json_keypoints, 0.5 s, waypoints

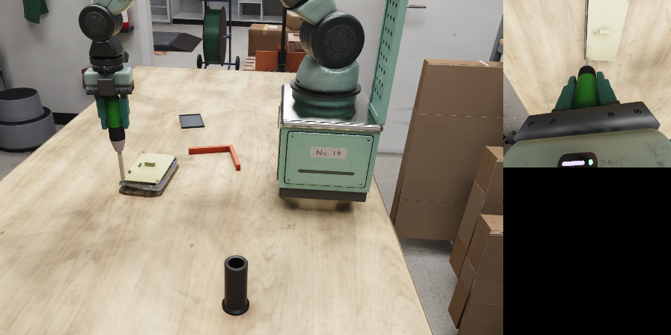R 477 54 185, -1 2 -100, -98 -18 0, 36. Camera 110 936 563, 5 -88 -47, -100 -7 3
{"arm": {"points": [477.4, 51.8, 304.7, 504.1, 58.6, 184.6, 449.1, 48.7, 184.8]}}

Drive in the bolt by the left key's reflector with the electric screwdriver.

{"arm": {"points": [476.2, 50.5, 309.9, 498.2, 56.5, 189.9, 453.1, 48.4, 189.9]}}
